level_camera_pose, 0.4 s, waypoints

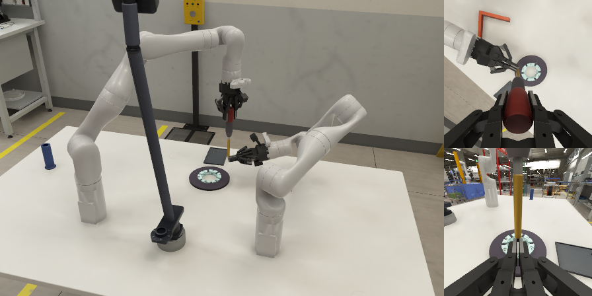R 67 889 1480, -98 19 -11, -11 0 99, 2. L 44 681 1476, 0 100 0, -81 0 -59, 34. Camera 991, 1 49 87, 100 -2 0
R517722620402519489489500599002 L511670619500600500419500441034

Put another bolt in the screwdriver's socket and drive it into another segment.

R517722620402519489489500599000 L511670619499600500409500459024
